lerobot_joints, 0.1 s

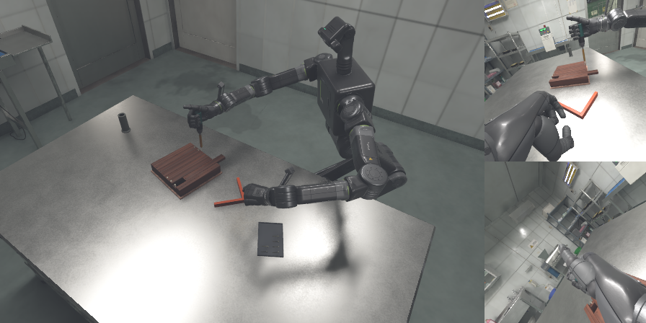R joints 78 5 -61 65 25 -14 122, 705 159 264, 18 98 0, 98 -18 3, 0, tips 66 95 80, 22 46 72, 5 44 72, -12 42 71, -29 46 72. L joints 55 79 -43 79 126 -65 -36, 494 447 108, -5 -40 -91, -87 47 -16, 6, tips 17 -32 107, 18 -62 108, 7 -44 74, -10 -40 66, -21 -39 60. Torso joints 188. Base. Camera 641 1258 1059, -9 -73 -68, -99 11 1
{"right_j1.pos": 77.9, "right_j2.pos": 5.2, "right_j3.pos": -61.5, "right_j4.pos": 64.7, "right_j5.pos": 25.1, "right_j6.pos": -14.0, "right_j7.pos": 121.7, "right_grip.pos": 0, "right_thumb_x.pos": 65.6, "right_thumb_y.pos": 94.8, "right_thumb_z.pos": 79.9, "right_index_x.pos": 21.8, "right_index_y.pos": 46.5, "right_index_z.pos": 72.4, "right_middle_x.pos": 4.9, "right_middle_y.pos": 44.3, "right_middle_z.pos": 71.9, "right_ring_x.pos": -11.6, "right_ring_y.pos": 42.0, "right_ring_z.pos": 71.3, "right_little_x.pos": -29.0, "right_little_y.pos": 46.2, "right_little_z.pos": 72.4, "left_j1.pos": 55.3, "left_j2.pos": 79.4, "left_j3.pos": -43.2, "left_j4.pos": 78.6, "left_j5.pos": 126.4, "left_j6.pos": -65.4, "left_j7.pos": -35.8, "left_grip.pos": 6, "left_thumb_x.pos": 17.4, "left_thumb_y.pos": -32.2, "left_thumb_z.pos": 106.6, "left_index_x.pos": 17.8, "left_index_y.pos": -62.0, "left_index_z.pos": 108.1, "left_middle_x.pos": 6.5, "left_middle_y.pos": -43.7, "left_middle_z.pos": 74.3, "left_ring_x.pos": -10.0, "left_ring_y.pos": -40.1, "left_ring_z.pos": 65.8, "left_little_x.pos": -20.9, "left_little_y.pos": -39.1, "left_little_z.pos": 59.5, "t1.pos": 187.6, "forward.pos": 0.0, "left.pos": 0.0, "turn_left.pos": 0.0}

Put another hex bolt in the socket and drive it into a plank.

{"right_j1.pos": 77.4, "right_j2.pos": 5.1, "right_j3.pos": -61.5, "right_j4.pos": 64.5, "right_j5.pos": 24.9, "right_j6.pos": -13.9, "right_j7.pos": 121.4, "right_grip.pos": 0, "right_thumb_x.pos": 64.3, "right_thumb_y.pos": 95.5, "right_thumb_z.pos": 80.0, "right_index_x.pos": 22.0, "right_index_y.pos": 47.0, "right_index_z.pos": 70.0, "right_middle_x.pos": 4.9, "right_middle_y.pos": 45.2, "right_middle_z.pos": 69.0, "right_ring_x.pos": -11.7, "right_ring_y.pos": 42.9, "right_ring_z.pos": 68.9, "right_little_x.pos": -29.1, "right_little_y.pos": 46.2, "right_little_z.pos": 71.0, "left_j1.pos": 57.2, "left_j2.pos": 78.2, "left_j3.pos": -42.5, "left_j4.pos": 72.3, "left_j5.pos": 122.4, "left_j6.pos": -73.9, "left_j7.pos": -46.2, "left_grip.pos": 6, "left_thumb_x.pos": 17.6, "left_thumb_y.pos": -32.3, "left_thumb_z.pos": 107.0, "left_index_x.pos": 17.5, "left_index_y.pos": -61.8, "left_index_z.pos": 107.9, "left_middle_x.pos": 6.5, "left_middle_y.pos": -43.8, "left_middle_z.pos": 74.5, "left_ring_x.pos": -10.0, "left_ring_y.pos": -40.1, "left_ring_z.pos": 65.8, "left_little_x.pos": -21.5, "left_little_y.pos": -39.1, "left_little_z.pos": 59.0, "t1.pos": 187.7, "forward.pos": 0.0, "left.pos": -0.1, "turn_left.pos": 0.0}
